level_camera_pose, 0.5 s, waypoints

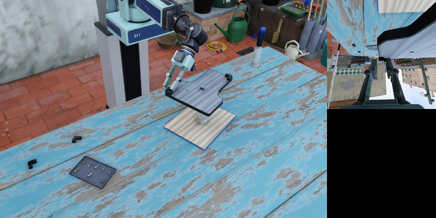R 27 664 928, -47 64 -61, 79 0 -61, 23. Base. Camera 878, 0 65 76, 100 0 0
R507666482453564439579500439023 B500500500

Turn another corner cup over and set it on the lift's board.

R507666482453564439579500439000
